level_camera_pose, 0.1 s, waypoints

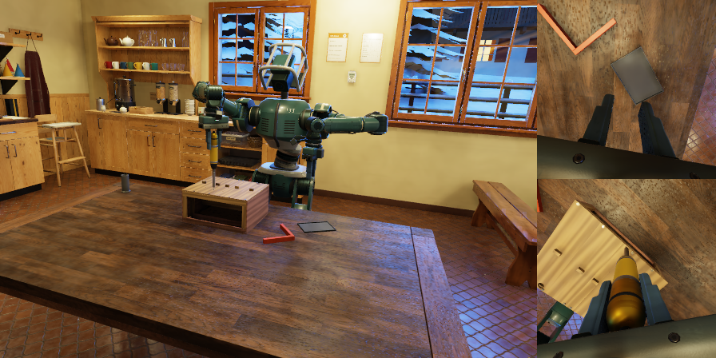R -209 254 1367, 0 100 0, -82 0 -58, 31. L 194 361 1394, 0 100 0, 48 0 88, 30. Base. Camera 1369, 1 27 96, 100 -5 0
R448564592500600500418500442031 L549590599500600500548500588030 B500500500

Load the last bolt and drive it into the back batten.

R448569593500600499418500442000 L548590599500600500548500588030
